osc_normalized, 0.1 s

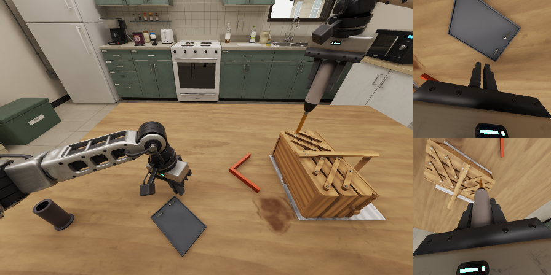R 541 -299 341, 9 -9 -99, 71 71 0, 35. L 384 93 69, -1 -18 -98, 42 89 -16, 7. Base. Camera 126 2 485, 78 2 -62, 2 -100 0

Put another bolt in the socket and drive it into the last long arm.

[0.000, 0.000, 0.000, 0.000, 0.000, 0.000, 0.53, -0.009, 0.034, -0.049, 0.063, -0.017, -0.107, 0.84, 0.000, 0.000, 0.000]
